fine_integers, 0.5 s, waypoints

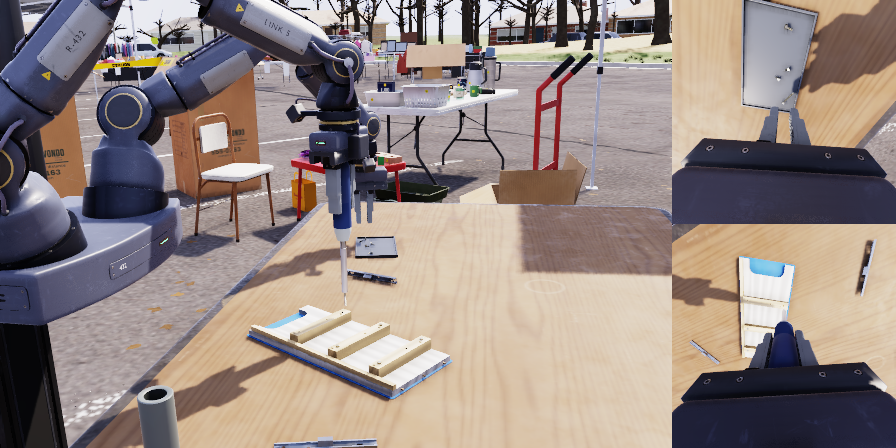R 515 38 978, 0 -1 -100, 31 95 -1, 30. L 461 527 821, 0 0 -100, -97 -26 0, 15. Base. Camera 738 -965 1231, -22 94 -27, 98 22 -4
51537,3773,97838,-4960,-31000,151,3045,46131,52657,82066,24930,-19073,32,1529,0,0,0

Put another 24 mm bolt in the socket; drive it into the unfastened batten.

51250,3834,97419,-4964,-31003,151,0,46130,52658,82068,24931,-19073,33,1529,8,-4,0
